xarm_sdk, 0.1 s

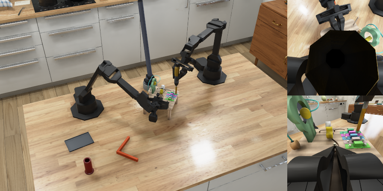R 267 -43 108, -68 62 -39, 67 74 1, 2. L 258 64 231, 16 -46 -87, -94 -34 1, 28. Camera 1589 -671 1310, -73 28 -63, 37 93 -1
right.set_servo_cartesian([267.4, -42.6, 108.3, 178.1, -67.3, 139.6])
right.set_gripper_position(22)
left.set_servo_cartesian([257.6, 64.2, 230.9, 179.6, -29.2, -69.7])
left.set_gripper_position(355)

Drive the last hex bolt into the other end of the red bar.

right.set_servo_cartesian([267.4, -42.5, 108.4, 178.1, -67.2, 139.6])
right.set_gripper_position(0)
left.set_servo_cartesian([259.3, 60.5, 231.3, 179.4, -27.4, -69.8])
left.set_gripper_position(291)
